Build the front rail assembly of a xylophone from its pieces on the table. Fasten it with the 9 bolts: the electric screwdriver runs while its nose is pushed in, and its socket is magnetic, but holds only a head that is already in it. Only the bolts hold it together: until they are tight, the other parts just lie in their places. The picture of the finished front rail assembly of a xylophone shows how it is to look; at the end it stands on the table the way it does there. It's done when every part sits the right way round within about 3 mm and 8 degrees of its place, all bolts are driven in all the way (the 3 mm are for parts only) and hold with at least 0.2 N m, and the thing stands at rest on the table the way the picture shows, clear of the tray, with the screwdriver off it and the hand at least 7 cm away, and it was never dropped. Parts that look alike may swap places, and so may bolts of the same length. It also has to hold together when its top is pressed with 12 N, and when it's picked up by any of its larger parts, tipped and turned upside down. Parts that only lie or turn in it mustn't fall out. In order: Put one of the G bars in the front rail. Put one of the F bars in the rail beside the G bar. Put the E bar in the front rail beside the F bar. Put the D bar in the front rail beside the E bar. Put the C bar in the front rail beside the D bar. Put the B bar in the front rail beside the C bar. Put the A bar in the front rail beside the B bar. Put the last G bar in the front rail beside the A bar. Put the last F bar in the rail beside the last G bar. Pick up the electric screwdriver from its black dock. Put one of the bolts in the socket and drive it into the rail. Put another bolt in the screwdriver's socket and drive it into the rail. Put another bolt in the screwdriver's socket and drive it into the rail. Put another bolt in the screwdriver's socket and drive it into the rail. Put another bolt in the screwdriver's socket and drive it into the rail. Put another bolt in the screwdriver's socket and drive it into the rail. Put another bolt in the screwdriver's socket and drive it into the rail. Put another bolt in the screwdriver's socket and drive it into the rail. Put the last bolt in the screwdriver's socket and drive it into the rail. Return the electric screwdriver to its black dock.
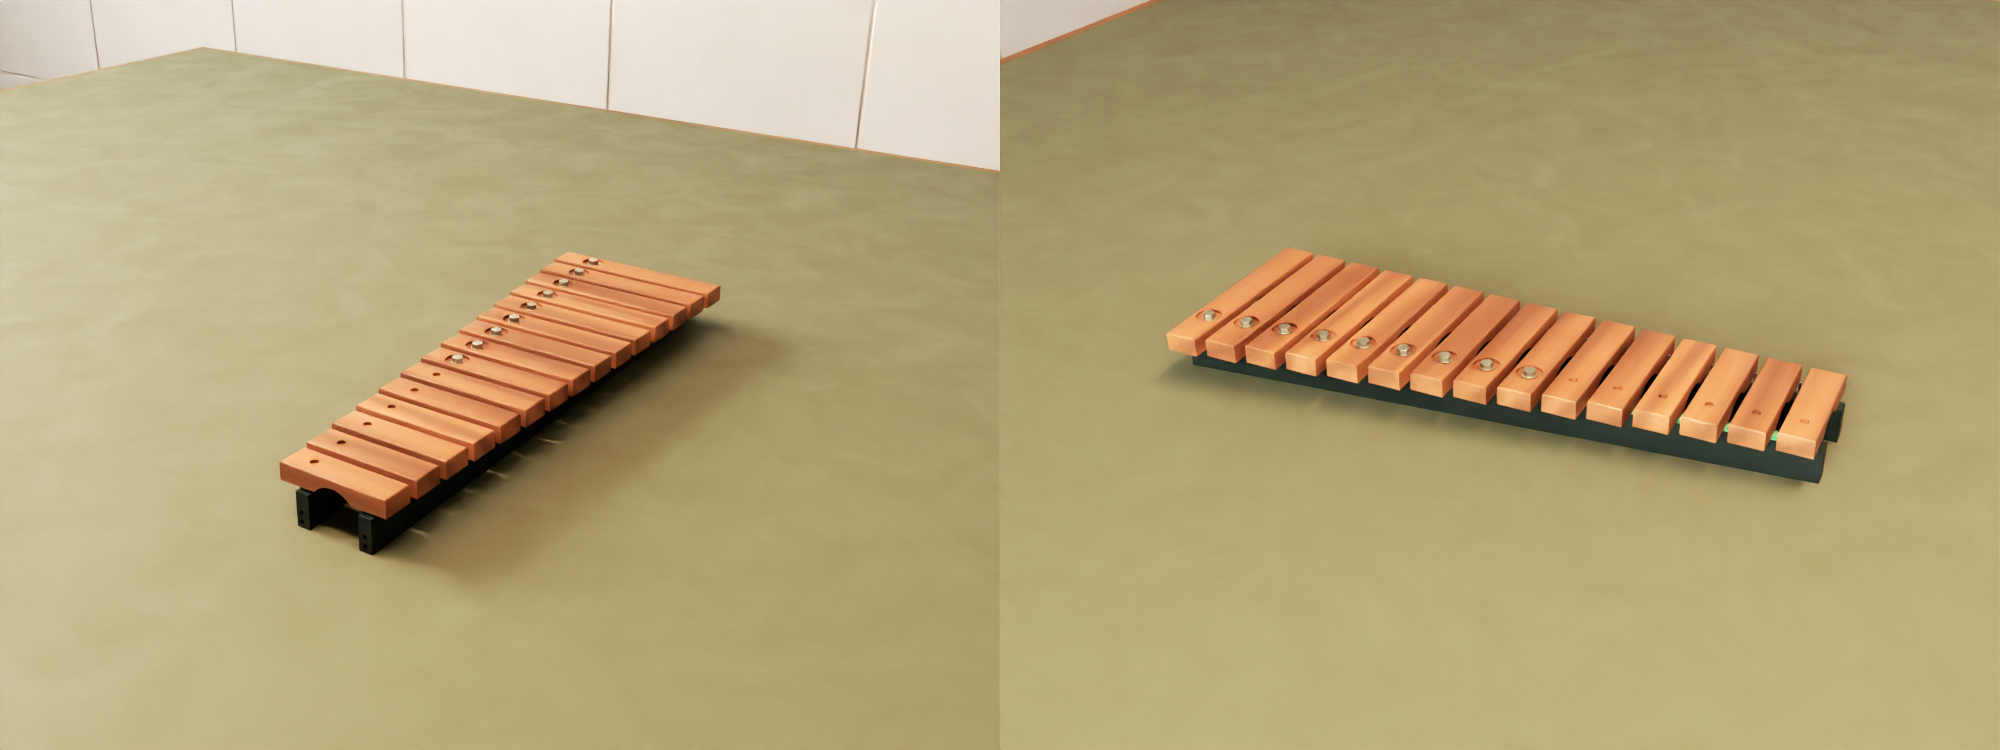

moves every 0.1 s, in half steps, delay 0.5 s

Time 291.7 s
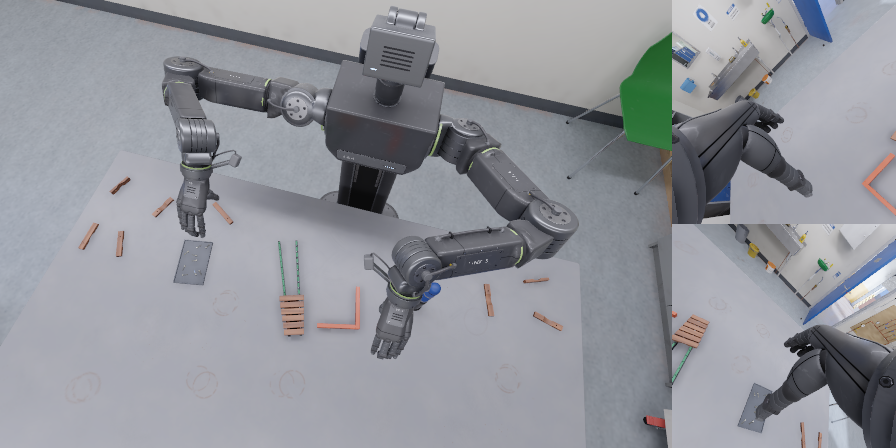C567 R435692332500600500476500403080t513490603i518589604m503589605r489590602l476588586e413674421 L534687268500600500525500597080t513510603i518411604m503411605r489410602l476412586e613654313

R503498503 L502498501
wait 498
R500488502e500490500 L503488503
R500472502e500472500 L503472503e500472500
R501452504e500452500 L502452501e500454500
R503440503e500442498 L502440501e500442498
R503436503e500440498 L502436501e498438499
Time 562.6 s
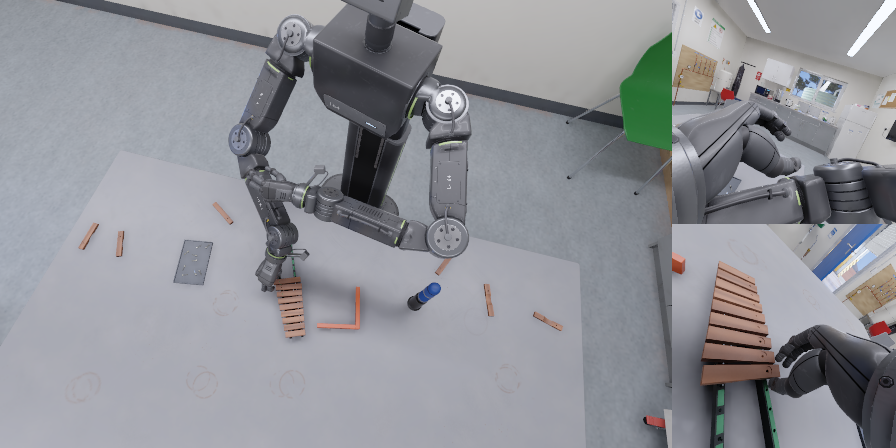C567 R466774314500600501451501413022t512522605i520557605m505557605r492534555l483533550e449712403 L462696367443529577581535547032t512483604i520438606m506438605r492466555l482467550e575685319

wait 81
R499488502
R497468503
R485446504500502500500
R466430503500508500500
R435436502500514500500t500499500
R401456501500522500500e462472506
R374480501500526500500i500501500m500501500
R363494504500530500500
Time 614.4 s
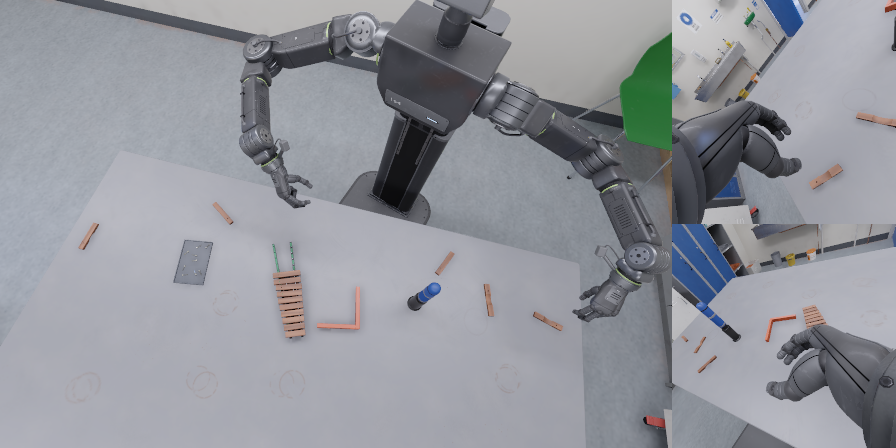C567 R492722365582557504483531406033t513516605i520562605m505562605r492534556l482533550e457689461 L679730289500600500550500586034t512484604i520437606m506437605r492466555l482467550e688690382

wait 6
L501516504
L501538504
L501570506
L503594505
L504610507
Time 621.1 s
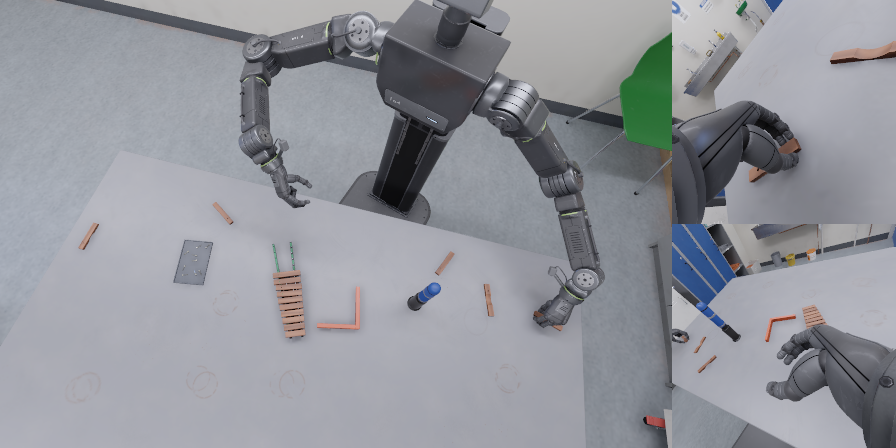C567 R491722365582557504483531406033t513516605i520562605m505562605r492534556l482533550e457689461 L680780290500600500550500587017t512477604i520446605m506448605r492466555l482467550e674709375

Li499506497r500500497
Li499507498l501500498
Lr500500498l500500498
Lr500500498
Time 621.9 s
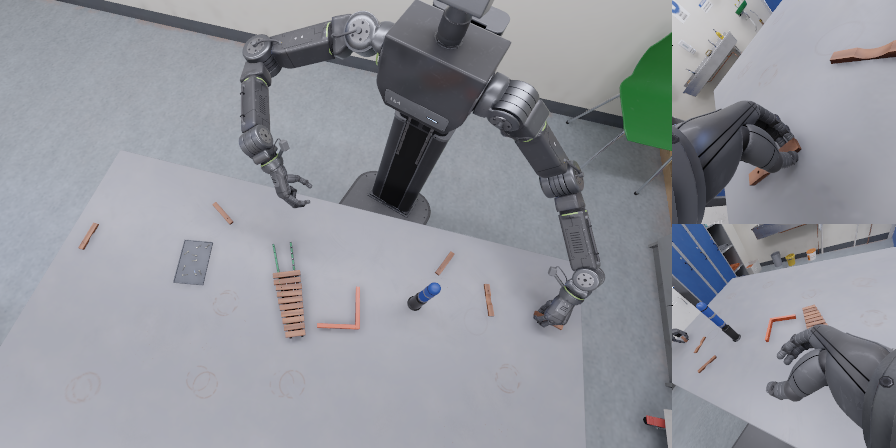C567 R492722365582557504483531406033t513516605i520562605m505562605r492534556l482533550e457689461 L680780290500600500550500587012t513475604i520450605m505450605r492466553l483467547e674709375

Lr500499498l500499498
hold
Ll500499499
Lt500485495r500499499
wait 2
Lr499499499
hold
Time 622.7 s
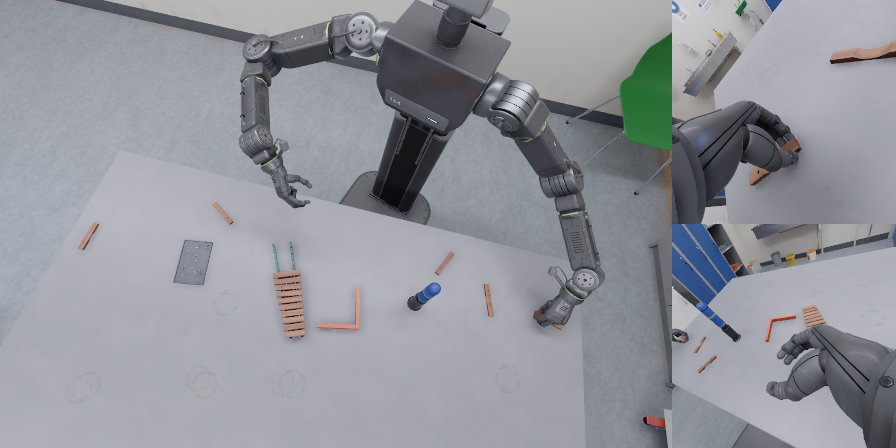C567 R492722365582557504483531406033t513516605i520562605m505562605r492534556l482533550e457689461 L680780290500600500550500587011t513475605i520450605m505450606r492466548l482466543e674709375

R502500501 L500498502
R518502491492504500500 L500482502
R538504478483506498500 L497458503
R555506465474510496500 L489430505501500504500m500508496
R568508458468512496500 L475410508502502510500
R575508454464514495500 L454400514507502519500e536460526
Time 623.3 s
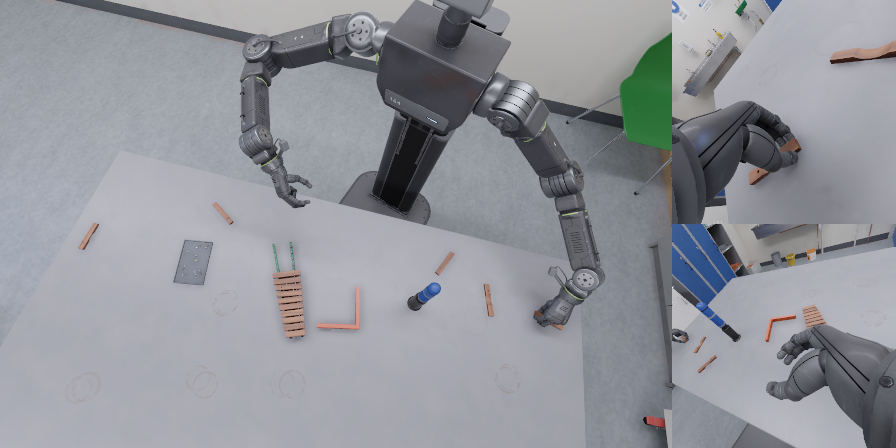C567 R492722365582557504483531406033t513516605i520562605m505562605r492534556l482533550e457689461 L680780290500600500550500587011t512474605i520450605m505450606r491464547l482465543e674709375

R579512453462516495500 L433396521511502528500
R580514451461516493500 L420398527513504534500
R582514450461516493500 L415398530515504535500
R584512450461514493500 L413400531516504537500
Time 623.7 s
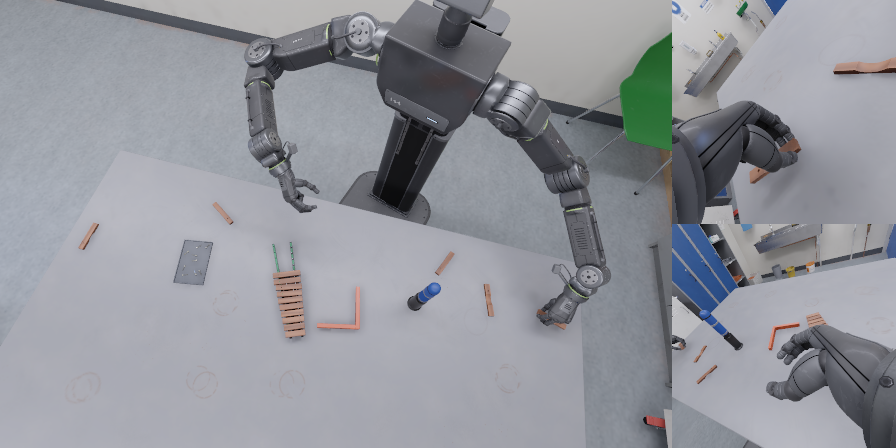C567 R498723360583556495480522405033t513516605i520562605m505562605r492534556l482533550e458692460 L679772290499600500550500587011t512474604i520451605m505450606r491464547l482465543e677707378

R584512450462514495500 L413402531516504537500
R575512456466514496500 L411406531516504539500t502486495e506492509
R563510463470514495500 L411406531516504539500
R540506477481510497500 L407408532517504541500
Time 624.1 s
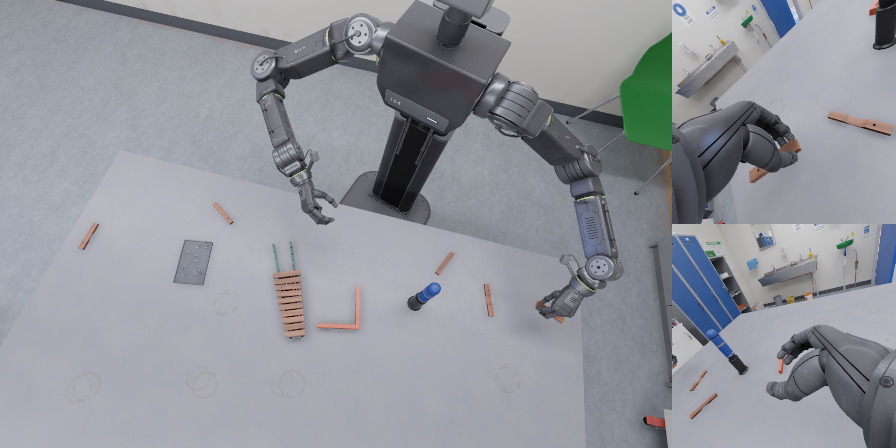C567 R511725351583551476472502404033t513516605i520562605m505563605r492534556l482533550e462700457 L668755294484599506551503586011t512474604i520451605m506450605r491464547l482465543e683701382

L406410535517504541500
L402416536517504543500
R498500500 L398422538517504543500e492512502
L396430537518504545500
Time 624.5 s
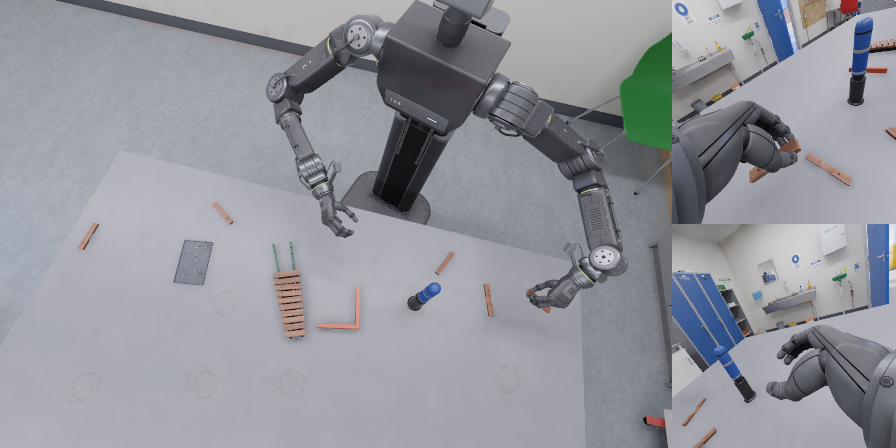C567 R525727342582542460464483408033t513516605i520562605m505563605r492534556l482533550e472714452 L652738299464592515552506585011t512475604i520451605m506450605r491464547l482465543e684699385

L395438535518504545500
L394446536518504547500
L394454538518504547500
L392462538518504547500e475538500
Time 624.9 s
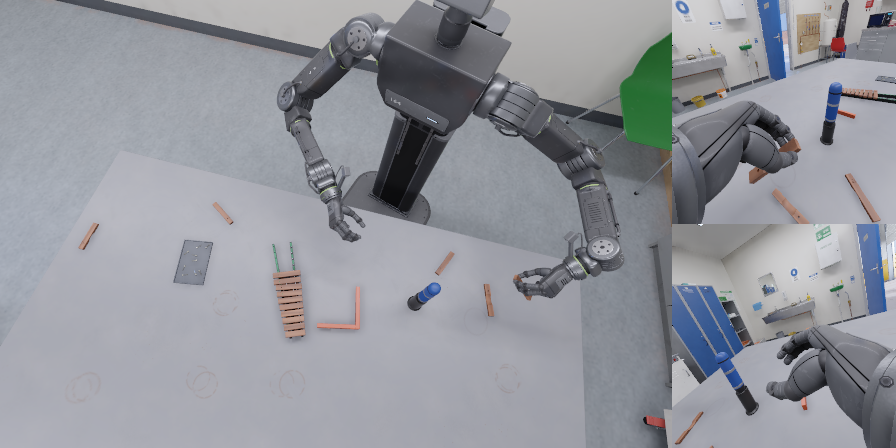C567 R529728339581538455461477411033t513516605i520562605m505563605r492534556l482533550e479721451 L635723305444579524552510585011t512475604i520451605m506450605r491464547l482465543e684699386

L394468539518504545500
L394478539518504545500
L394488539518504545500
L390500539518504545500t502486496
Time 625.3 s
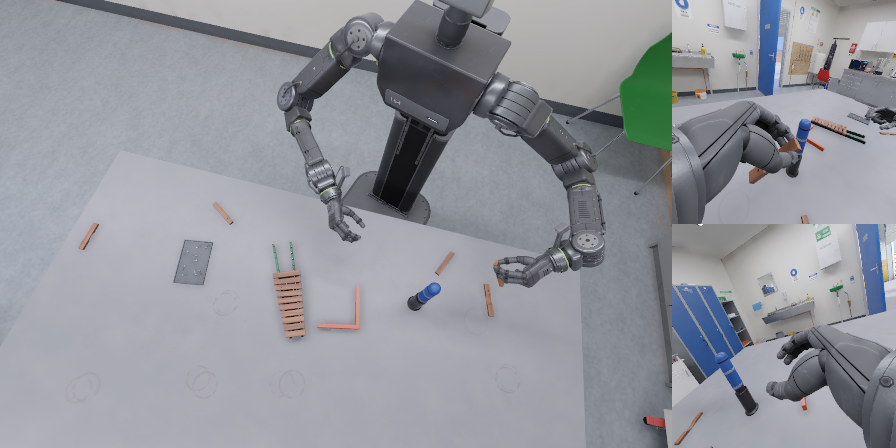C567 R529728339581538455461478411033t513516605i520562605m505563605r492534556l482533550e479721451 L616713311427560533550514585011t512474604i520451605m506450605r491464547l482465543e682703386

L390510539518504545500
L388518537518504545500
L388524537518502545500m499507497
L386530538520502545500e395572527
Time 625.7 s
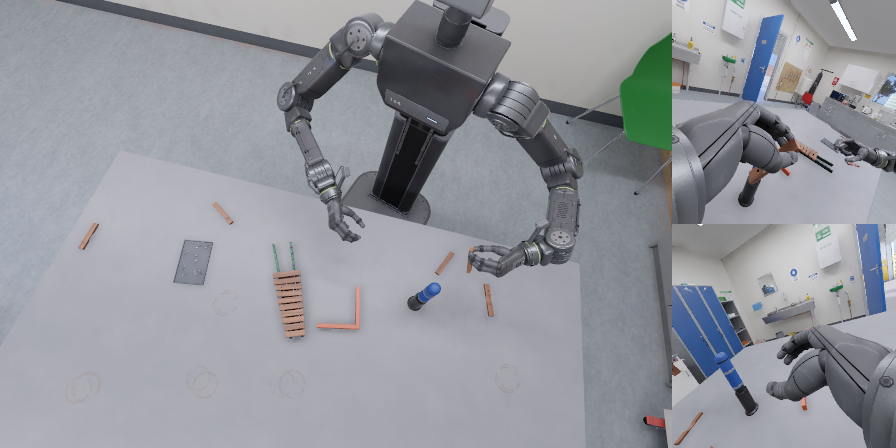C567 R529728339581538455461478411033t513516605i520562605m505563605r492534556l482533550e479721451 L598707317416535541549518586011t512474604i520451605m506450605r491464547l482465543e677709386

L386532540520502545500
L386536540517504543500t501486496i498507497
L388538537517504541500e378548533
L403534531513504536500e402532519
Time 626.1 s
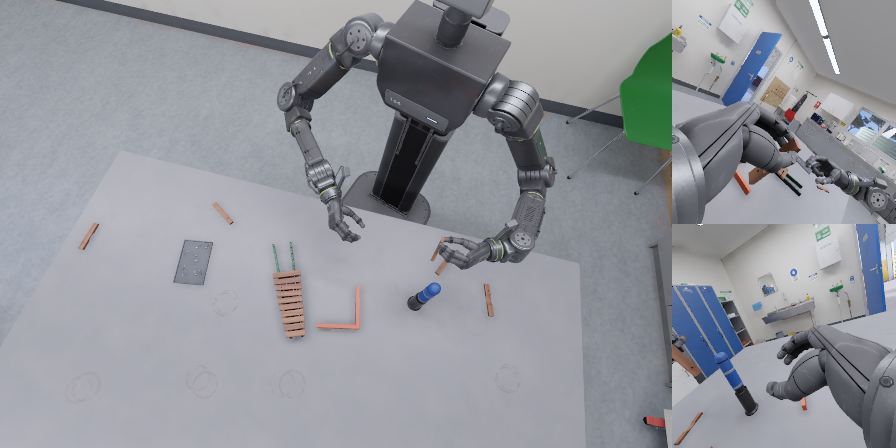C567 R529728339581538455461478411033t513516605i520562605m505563605r492534556l482533550e479721451 L582708323411511545546521586011t512475604i520451605m506450605r491464547l482465543e666721388

L422526526511502528500
L453516516508500516500
L477506508504500507500
L495502503
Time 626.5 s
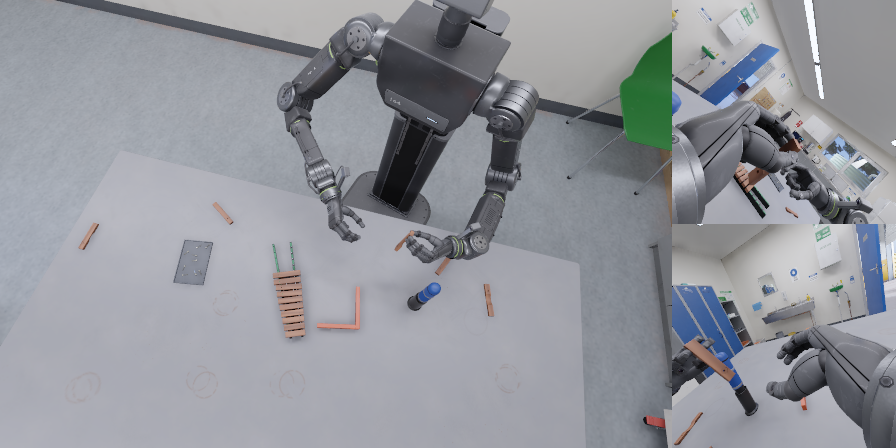C567 R529728339581538455461478411033t513516605i520562605m505563605r492534556l482533550e479721451 L560714330414479546541523588011t512475604i520451605m505451605r491464547l482465543e647733393

hold
hold
hold
Li500507498
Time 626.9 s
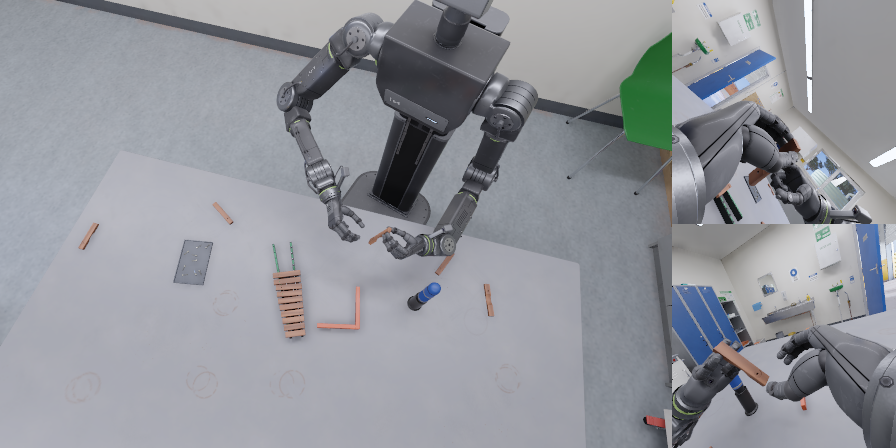C567 R529728339581538455461478411033t513516605i520562605m505563605r492534556l482533550e479721451 L547717333419463545539524589011t512475604i519451605m505451605r491464547l482465543e631738397

hold
hold
hold
hold
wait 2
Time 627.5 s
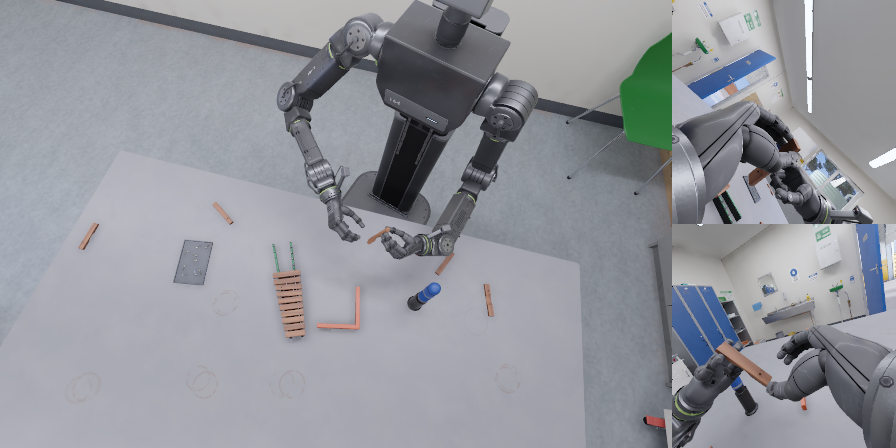C567 R529728339581538455461478411033t513516605i520562605m505563605r492534556l482533550e479721451 L547718333419462545539523589011t512475604i519451605m505451605r491464547l482465543e631738397

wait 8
R504500501 Li498507497
R515506496498502500500
R526510489496502499500
R535514485494502500500
R539514484
R535514485
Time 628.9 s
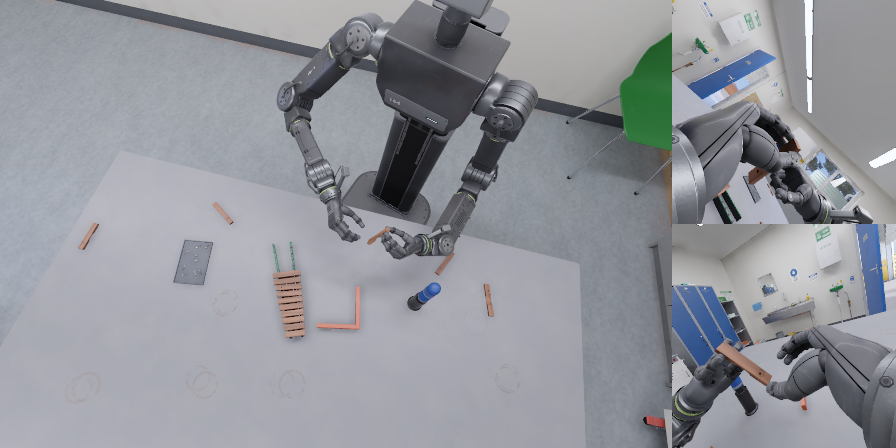C567 R529728339581538455461478411033t513516605i520562605m505563605r492534556l482533550e479721451 L547718333419462545539523589011t512475604i520451605m505451605r491464547l482465543e631738397

R528512487
R516506492 L500498502t501485496
hold
hold
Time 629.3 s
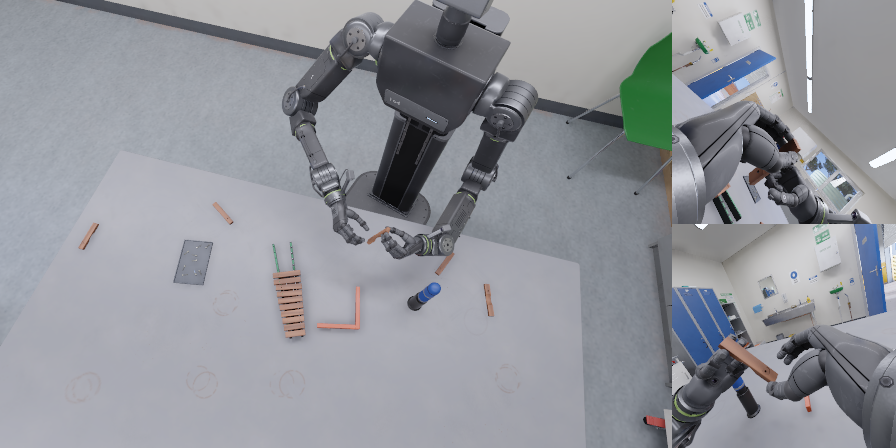C567 R533730337581537454460475412033t513516605i520562605m505563605r492534556l482533550e483724449 L547718333419462545539523589011t512475604i519451605m505451605r491464547l482465543e631738397

hold
Rt500504500i500498500m500497500
Rt500505500i500495500m500495500
Rm500495500
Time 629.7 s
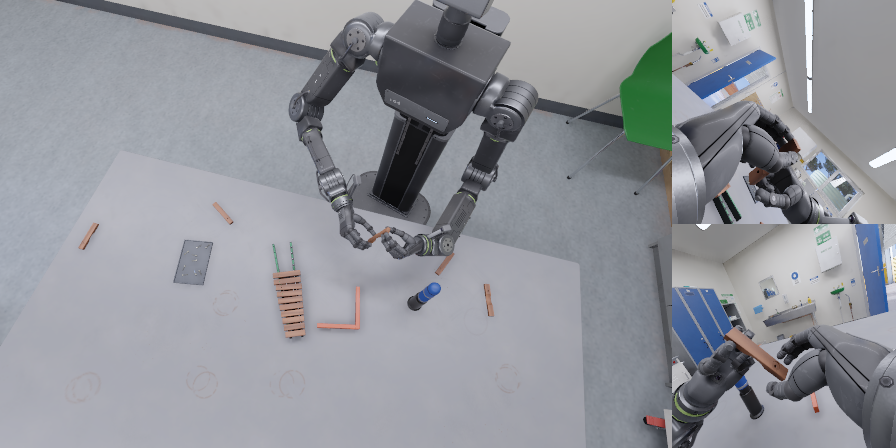C567 R537732335581536453460475412033t513516605i520562605m505563605r492534556l482533550e488727447 L547718333419462545539523589011t512475604i519451605m505451605r491464547l482465543e631738397

Rt500505499i500498500m500498500r500500499
Rt501509498i500496499m500496499r500500498l500501498
Rt501514497i499494499m500494498r500500497l500500498
Rt501512497l501500498
Rt500509497i499495499m500495498r500500498l501500498
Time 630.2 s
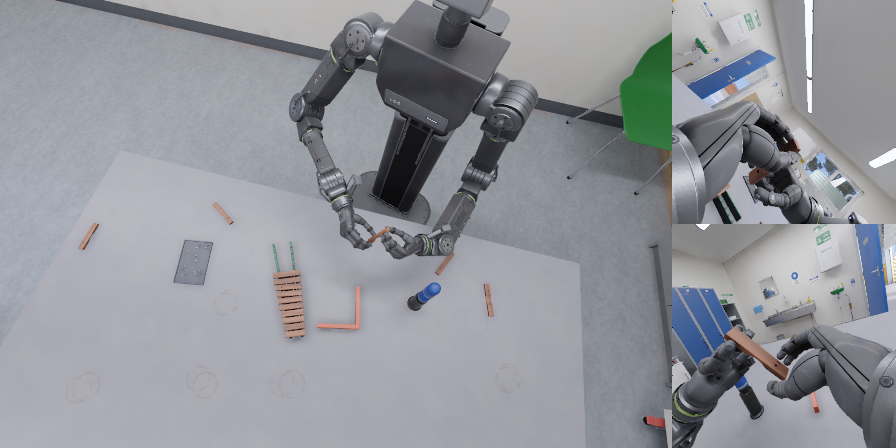C567 R537732335581536453460475412029t513519605i520560605m505560605r492534556l482533550e489727447 L547718333419462545539523589011t512475605i519451605m505451605r491464547l482465543e631738397

Rt500509497i500494498m499494498r500500498
Rr500500498l500500498
Ri500495499r500500498l500500498
Rt501509497m500495499r500500498
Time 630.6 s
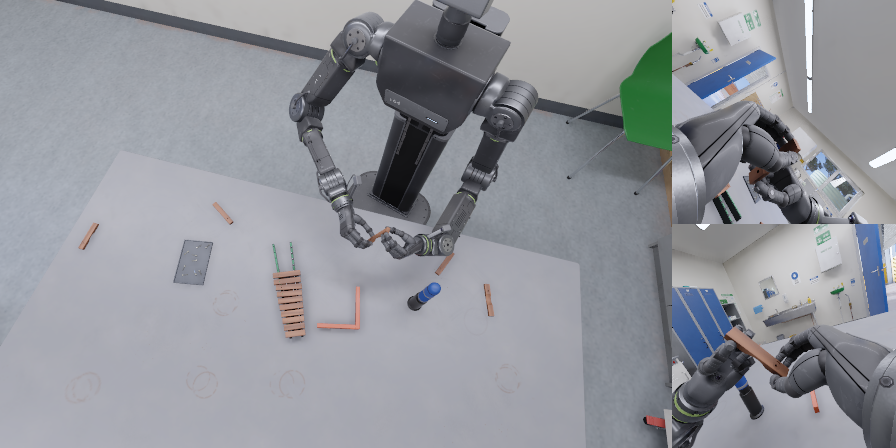C567 R537732335581536453460475412018t513525604i520556605m505556605r492534555l482533549e489727447 L547718333419462545539523589011t512475605i519451605m505451605r491464547l482465543e631738397

Rr500500498l500500498
Rt501510497i499495498r500500498l500501498
Ri499494498m500494498r500501498
hold
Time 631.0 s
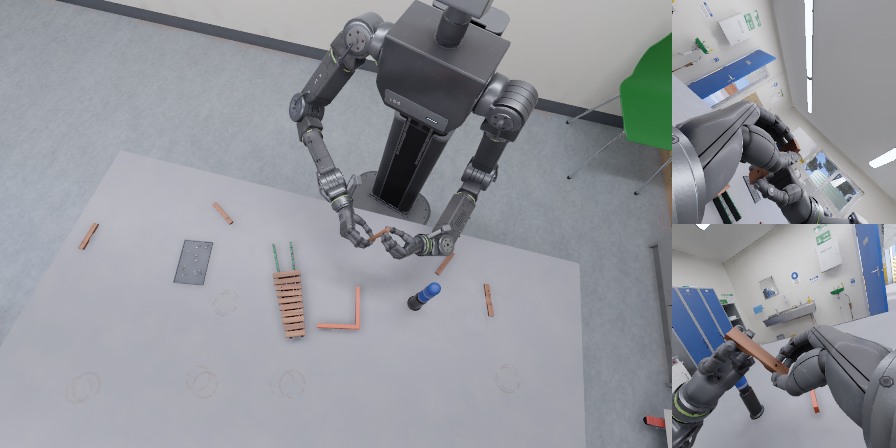C567 R537732335581536453460475412012t513529603i520554604m505554604r492533552l483533546e489727447 L547718333419462545539523589011t512475605i519451605m505451605r491464547l482465543e631738397

Rl500501499
Rr500501499 Lt501485495
hold
hold
Rr499501499 Li499507498
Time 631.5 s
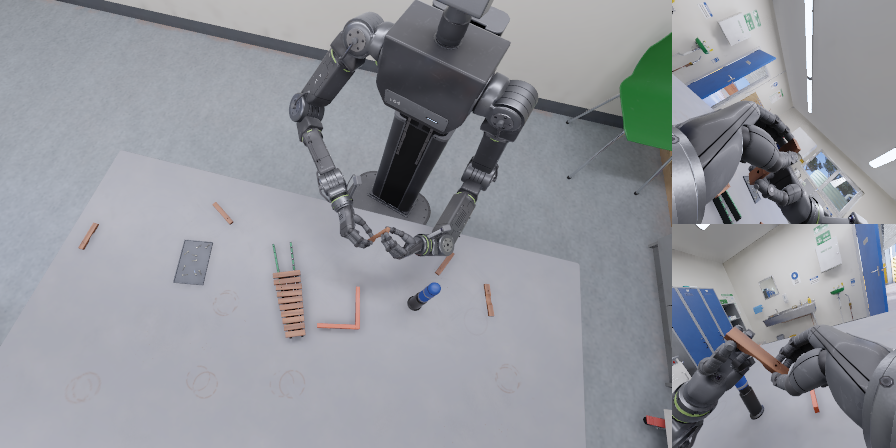C567 R537732335581536453460475412012t513529603i519554604m505554605r492534548l482534543e489727447 L547718333419462545539523589011t512475605i519451605m505451605r491464547l482465543e631738397

hold
hold
Rr500501500
hold
hold
hold
Ri500495499
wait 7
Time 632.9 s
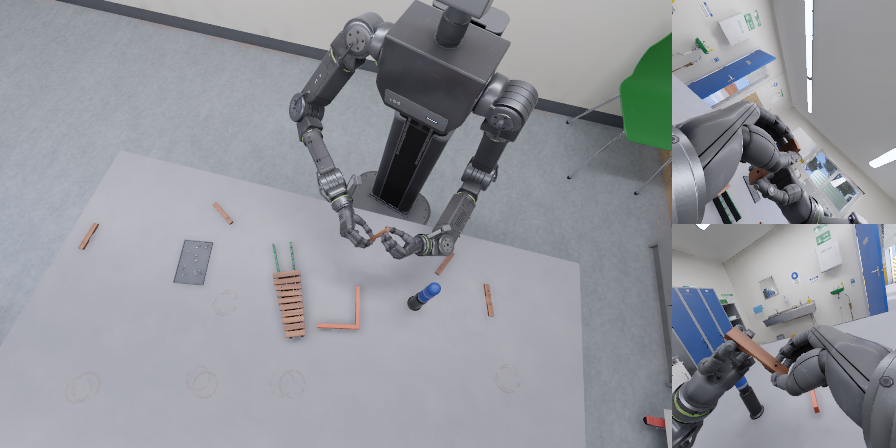C567 R537732335581536453460475412012t513529603i520553605m505554605r491536547l482535543e489727447 L547718333419462545539523589011t512475604i520451605m505450605r491464547l482465543e631738397

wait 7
Rt501511497
hold
hold
hold
hold
Ri499494498
Lt501488497i499506498m500506498
Lt500495499i500503499m500502499
Lt500501500i500499500m500499500
Rt502511496 Lt500501500
Ri499495499 Lt500501500i500498500m500498500
Lt500502500i500498500m500498500
Rt501511496 Lt500504500i500495500m500495500
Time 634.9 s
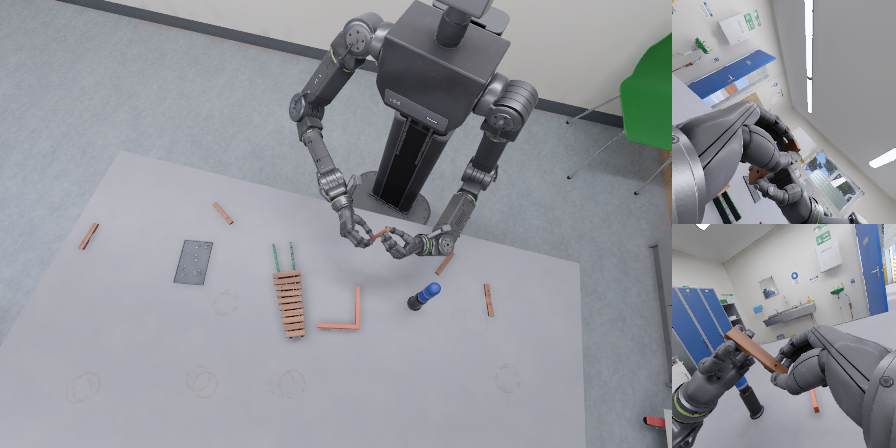C567 R537732335581536453460475412012t513529604i520553605m505554605r491536547l482535543e489727447 L547718333419462545539523589011t512475604i520451605m505450605r491464547l482465543e631738397

Ri499494498 Li500494500m500494500r500502502l500501503
Lt501501500r500502505
Lm500498500r500501504l500502505
Lr500500503
L502500501t501504500i500495500m500496500l500500502
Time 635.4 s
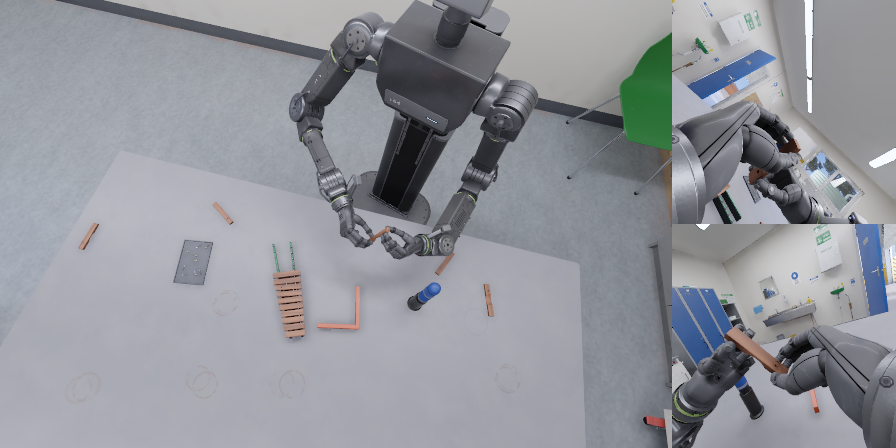C567 R537732335581536453460475412012t514529604i520554605m505554605r491536547l482535543e489727447 L547718333419462545539523589016t511477605i520448605m505448606r491464547l482465543e631738397

L506500500i500496500r500500502l501500501
R499500502 L517506494l501500501
R495502503 L531512486r500500502
R480510503501500506500 L541518481l500500501
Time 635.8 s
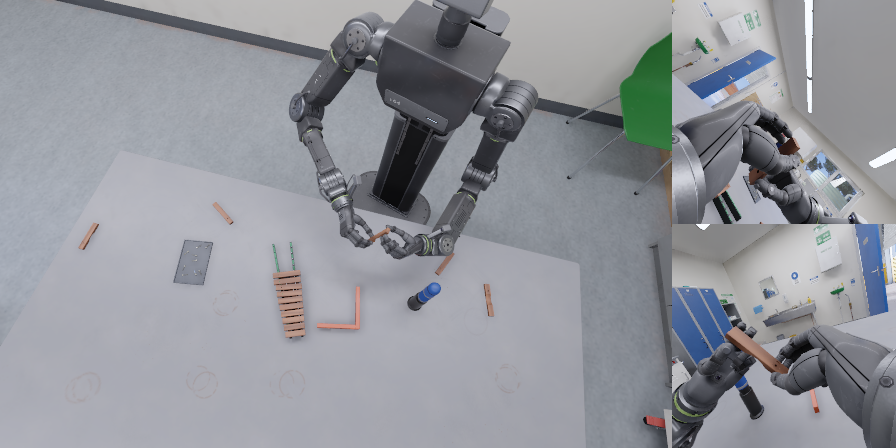C567 R537732335581536453460475412012t514529604i519554605m505554605r491536547l482535543e489727447 L547718333419462545539523589024t512480605i520443605m505442606r491466551l482466546e631738397

R459518502505500513500 L543518481r500500502l500500501
R434528498510498524500 L531512486
R416538495515498533500
R405542491519496541500 L506502499
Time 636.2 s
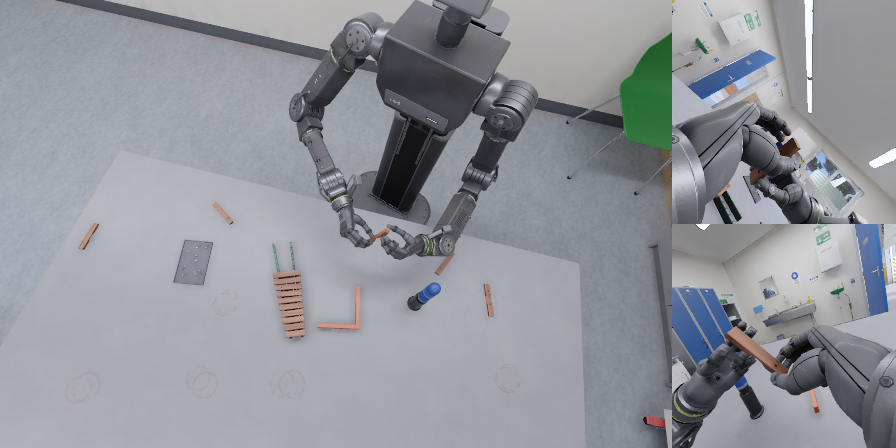C567 R537732335581536453460475412012t514529604i519554605m505554605r491536547l482535543e489727447 L548718333419462545539524589031t513483605i520439605m505439606r491466553l482467549e631738397

R400542490519498543500
R402542490520498545500t500511496 L500500502
R404546489520498545500
R404548489522496544500e462444466
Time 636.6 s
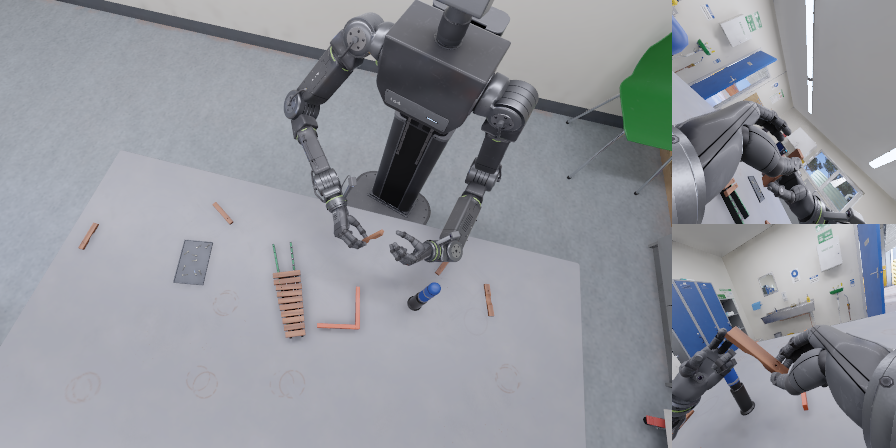C567 R531735335578543455462475411012t514529604i519554605m505554605r491536547l482535543e483724447 L555721330419462545539523589032t513483605i520439605m505439606r491466555l482467550e633737396

R402548490522496544500
R402544490520498545500
R402542490520498545500
R404542489520498545500
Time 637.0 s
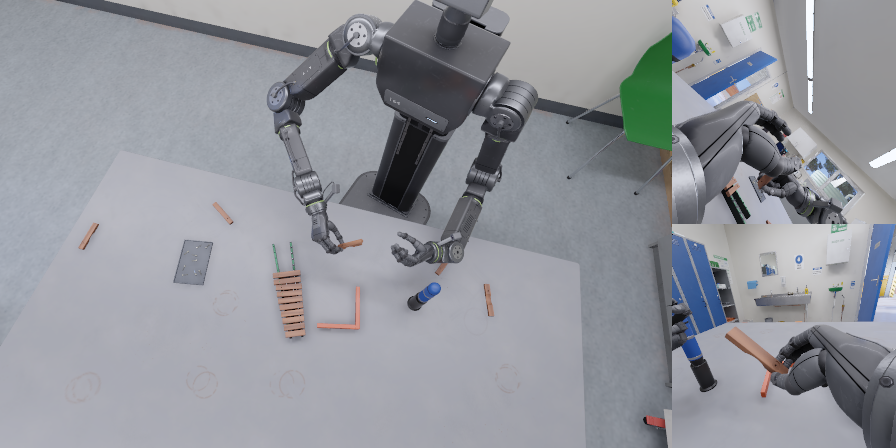C567 R514743333566565461469476408012t514529604i519554605m505553605r491536547l482535543e472713443 L555721329419462545539523589032t513483605i520439605m505439606r491466555l482467550e633737395

R404544489519498543500
R404548489520498545500
R404548489522498544500
R408546488519498543500
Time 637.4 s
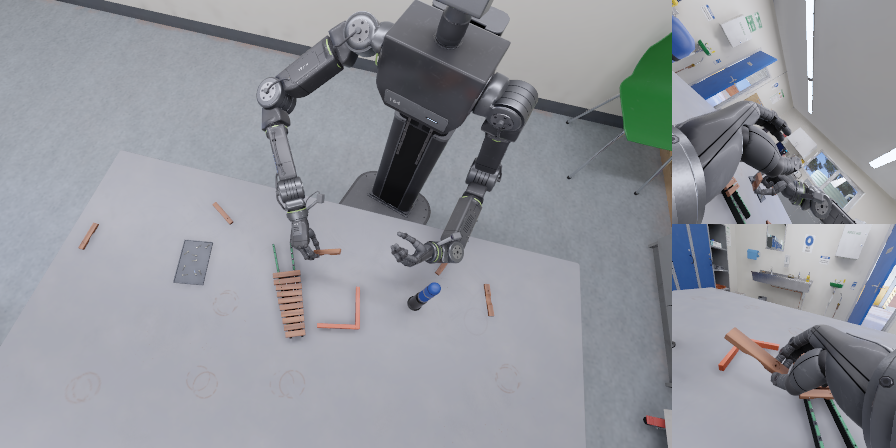C567 R497753331547584472477481405012t513529604i519554605m505554605r491536547l482535543e467705438 L555721329419462545539523589032t513483605i520439605m505439606r491466555l482467550e633737396

R417544490518498539500
R443530494511498528500
R470516497
R492504500502500508500
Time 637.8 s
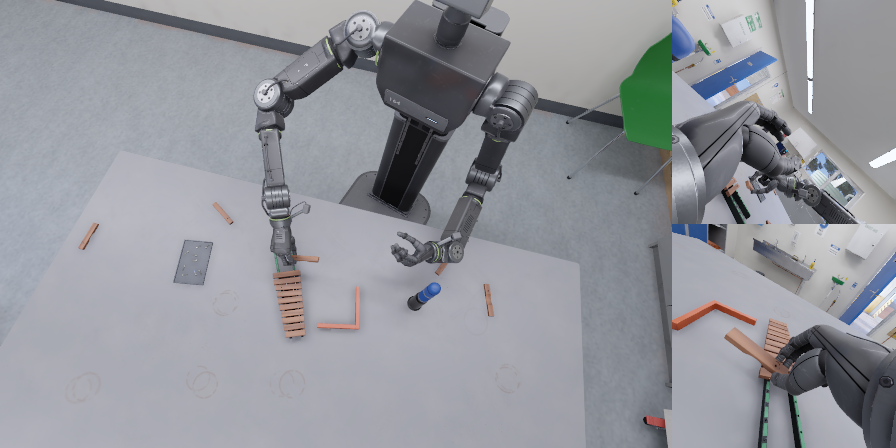C567 R479761330525595483483487402012t513529604i519554605m505554605r491536547l482535543e466701432 L555721329419462545539523589032t513483605i520439605m505439606r491466555l482467550e633737396

hold
hold
hold
hold
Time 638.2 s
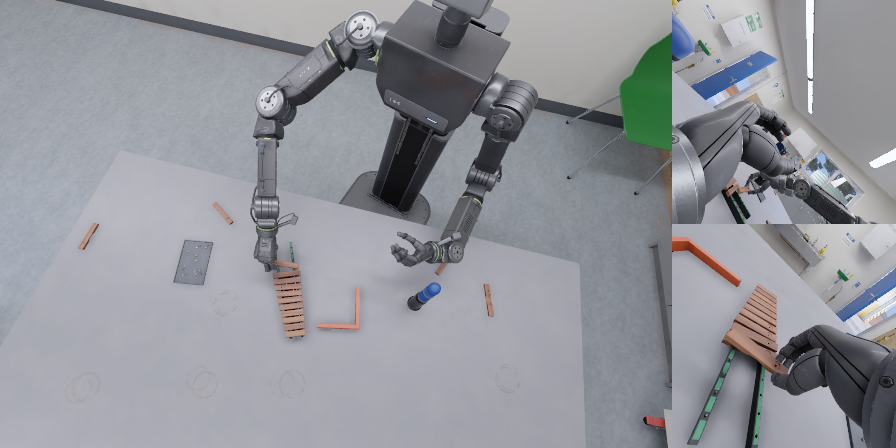C567 R465768328505600492487493401012t513529604i519554605m505554605r491536547l482535543e469700424 L555721329419462545539523589032t513483605i520439605m505439606r491466555l482467550e633737396

hold
hold
hold
hold
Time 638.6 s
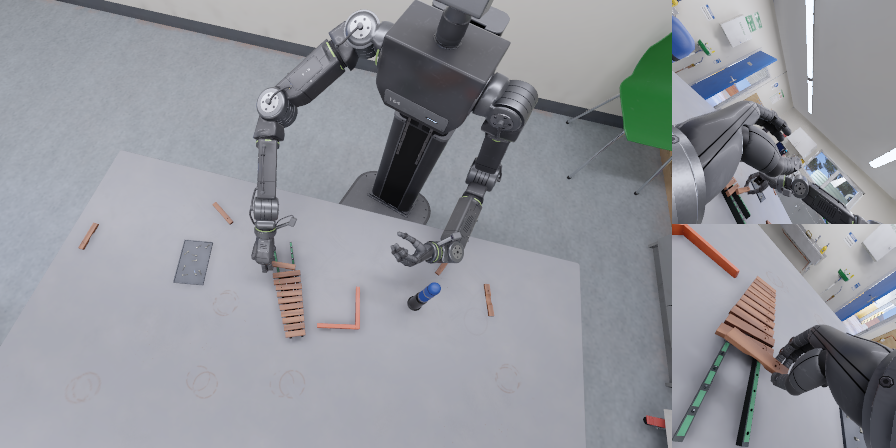C567 R463770328500600494487494401012t513529604i519554605m505554605r491536547l482535543e469700423 L555721329419462545539524589032t513483605i520439605m505439606r491466555l482467550e633737396

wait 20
R503502503503500503500
R503508503506500507500i499495499
R503510503506500507500
R500510502
R500514502
R503516503i500494498
R509516504
R513510503
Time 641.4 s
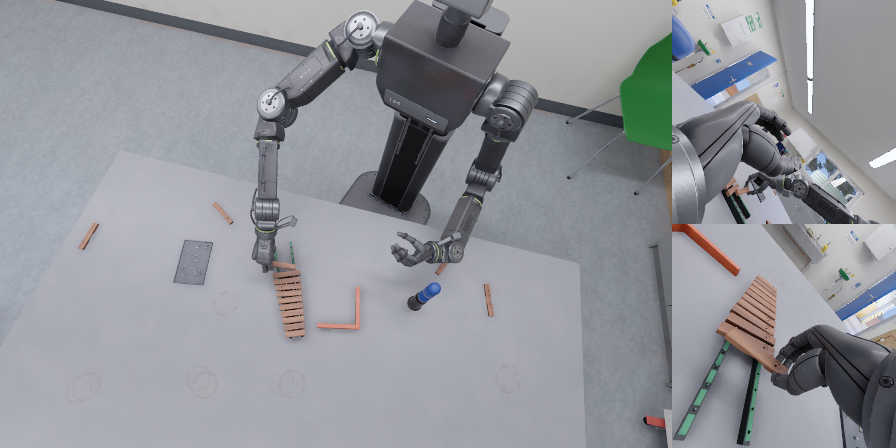C567 R463770328498600496487495401012t513529604i519554605m505554605r491536547l482535543e470700423 L555721329419462545539524589032t513483605i520439605m505439606r491466555l482467550e633737396

R519506501
R520502499i499495499m500495498e502498493
hold
R508498500
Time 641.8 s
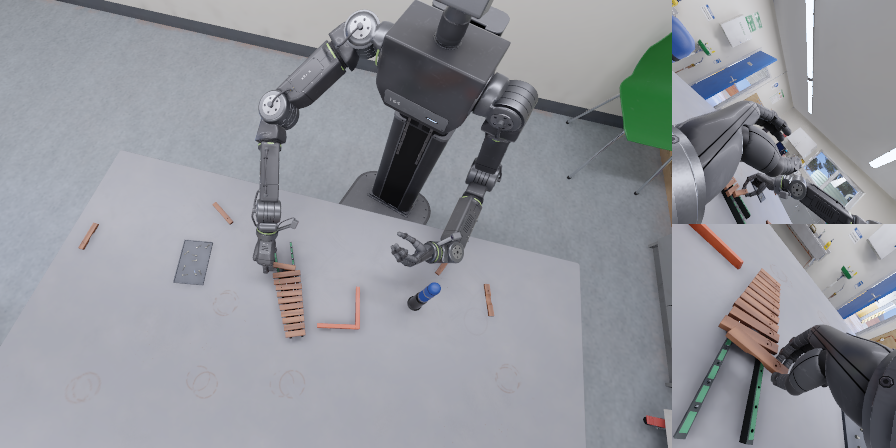C567 R463773328497600497487497401012t513529603i519554605m505554605r491536547l482535543e471701422 L555721329419462545539523589032t513483605i520439605m505439606r491466555l482467550e633737396

hold
Ri500494498m499494498
hold
Rt501510497
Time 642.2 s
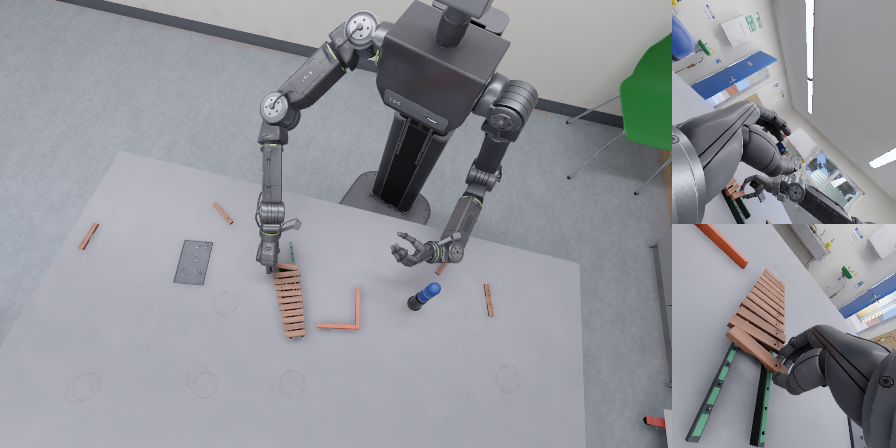C567 R465775328496600497487497401009t513531603i520553605m505553604r491536547l482535543e472702422 L555721329419462545539524589032t513483605i520439605m505439606r491466555l482467550e633737396

Rm500495498
hold
hold
hold
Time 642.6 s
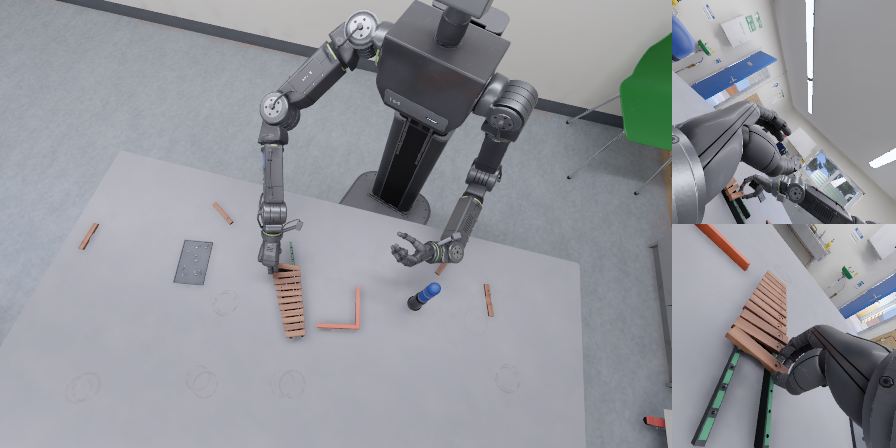C567 R466775328496600497487497401009t513531603i519552605m505553604r491536547l482535543e471701421 L555721329419462545539523589032t513483605i520439605m505439606r491466555l482467550e633737396

hold
hold
hold
hold
